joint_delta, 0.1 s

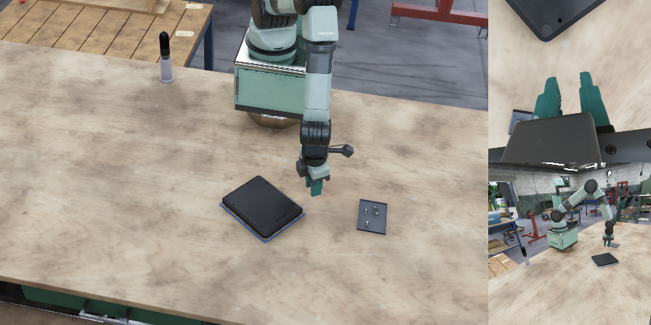R joints -27 50 -5 107 22 29 63, 402 166 80, -11 8 -99, -86 -51 6, 24. Camera 1547 169 1249, -71 -12 -69, -20 98 3

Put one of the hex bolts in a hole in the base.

R506499553505574462535503
